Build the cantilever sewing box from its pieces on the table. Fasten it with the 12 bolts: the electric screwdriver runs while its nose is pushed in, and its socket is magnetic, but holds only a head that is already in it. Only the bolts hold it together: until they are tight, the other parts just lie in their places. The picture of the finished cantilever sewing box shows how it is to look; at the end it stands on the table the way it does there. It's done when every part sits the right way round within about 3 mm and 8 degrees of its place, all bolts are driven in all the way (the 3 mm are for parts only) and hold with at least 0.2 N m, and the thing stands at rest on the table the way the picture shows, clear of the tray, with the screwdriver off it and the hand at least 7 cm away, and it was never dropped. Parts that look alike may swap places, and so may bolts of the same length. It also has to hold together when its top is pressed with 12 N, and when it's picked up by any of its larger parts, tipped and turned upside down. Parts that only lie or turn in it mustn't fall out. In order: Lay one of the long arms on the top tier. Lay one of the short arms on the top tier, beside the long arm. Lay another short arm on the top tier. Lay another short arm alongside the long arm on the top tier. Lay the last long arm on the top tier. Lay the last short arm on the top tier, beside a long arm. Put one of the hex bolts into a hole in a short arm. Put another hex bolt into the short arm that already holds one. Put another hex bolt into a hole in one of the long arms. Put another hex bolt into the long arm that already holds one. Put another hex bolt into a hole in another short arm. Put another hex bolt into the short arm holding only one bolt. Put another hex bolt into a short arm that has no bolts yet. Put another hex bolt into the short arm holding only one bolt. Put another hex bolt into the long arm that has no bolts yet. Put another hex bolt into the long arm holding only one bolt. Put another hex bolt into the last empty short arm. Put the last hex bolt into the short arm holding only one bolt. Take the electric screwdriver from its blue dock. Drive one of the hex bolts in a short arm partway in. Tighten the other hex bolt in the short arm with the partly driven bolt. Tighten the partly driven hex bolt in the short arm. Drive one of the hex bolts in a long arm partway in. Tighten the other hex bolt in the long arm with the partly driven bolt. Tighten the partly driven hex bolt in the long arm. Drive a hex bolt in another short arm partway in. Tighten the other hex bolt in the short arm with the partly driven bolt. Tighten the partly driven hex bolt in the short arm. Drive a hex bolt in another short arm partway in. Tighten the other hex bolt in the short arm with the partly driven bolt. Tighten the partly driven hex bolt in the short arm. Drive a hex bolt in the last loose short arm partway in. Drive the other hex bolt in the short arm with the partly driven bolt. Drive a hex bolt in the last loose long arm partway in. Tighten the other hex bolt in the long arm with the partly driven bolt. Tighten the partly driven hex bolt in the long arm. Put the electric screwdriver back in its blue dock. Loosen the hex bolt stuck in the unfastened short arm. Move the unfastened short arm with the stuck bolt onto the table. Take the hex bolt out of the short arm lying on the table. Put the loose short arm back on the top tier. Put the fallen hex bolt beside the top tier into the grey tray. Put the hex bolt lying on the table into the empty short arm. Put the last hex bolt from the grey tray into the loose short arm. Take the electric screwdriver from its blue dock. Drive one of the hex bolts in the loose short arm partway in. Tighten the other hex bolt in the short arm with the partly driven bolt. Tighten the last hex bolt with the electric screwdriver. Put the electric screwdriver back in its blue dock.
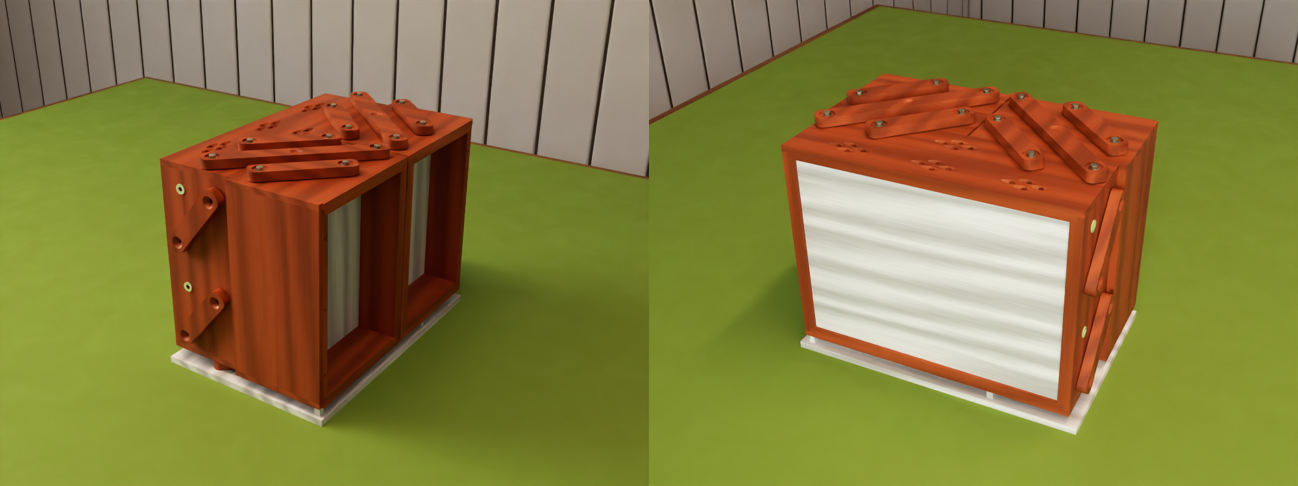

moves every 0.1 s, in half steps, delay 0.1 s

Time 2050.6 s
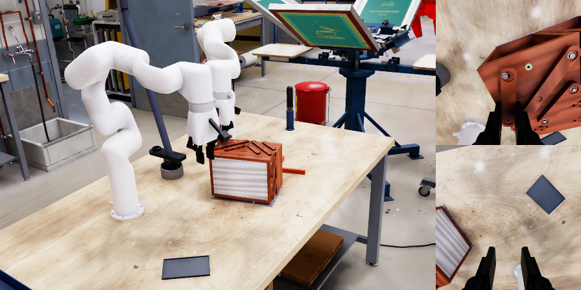C523 R478651580499600499428499431034e386587633 L490671671493599492575500434017e484588780

hold
hold
hold
hold
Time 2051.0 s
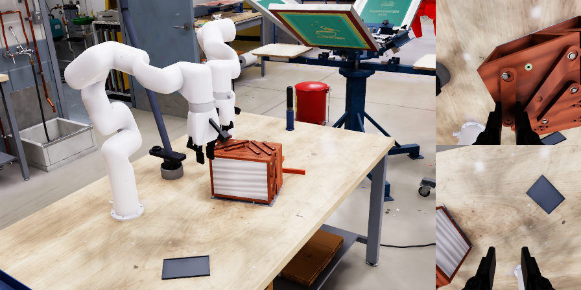C523 R478651580499600499428499431034e386587633 L490671671493599492575500434017e484588780

hold
hold
hold
hold
hold
